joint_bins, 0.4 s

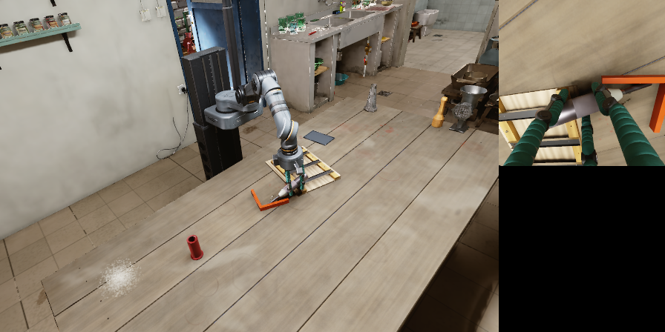R joints -4 27 53 76 -10 61 121, 638 -139 810, 2 9 -100, 26 -96 -8, 52. Torso joints 704. Base. Camera 1295 -894 1657, -64 51 -58, 67 73 -10

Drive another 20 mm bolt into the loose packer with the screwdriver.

120 128 133 127 111 120 152 25 128 128 128 128
